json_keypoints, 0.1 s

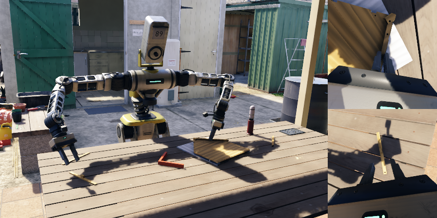R 419 -552 70, 56 29 -78, 46 -89 1, 45. L 332 276 38, -13 -23 -97, -86 51 0, 9. Base. Camera 1764 -756 666, -87 43 -25, 44 90 3
{"right": {"points": [351.7, -586.5, 163.7, 403.9, -523.3, 70.3, 434.0, -580.8, 70.7]}, "left": {"points": [347.7, 303.5, 153.7, 319.6, 283.8, 37.8, 344.7, 268.9, 38.0]}, "base": [0.0, 0.0, 0.000]}

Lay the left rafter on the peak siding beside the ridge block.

{"right": {"points": [351.7, -586.6, 163.6, 403.9, -523.3, 70.2, 434.0, -580.8, 70.6]}, "left": {"points": [348.2, 302.4, 152.8, 323.9, 280.6, 36.9, 341.4, 270.2, 36.9]}, "base": [-0.2, 0.0, 0.000]}
